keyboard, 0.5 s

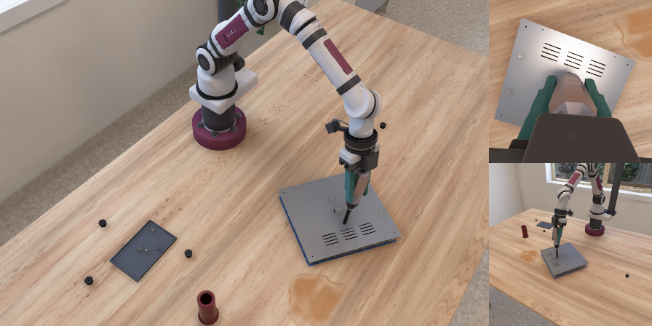R 271 813 576, 12 97 -21, -85 -1 -52, 33. Camera 986, 1 77 63, 100 -1 0

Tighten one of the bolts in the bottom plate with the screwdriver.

> f2 x33
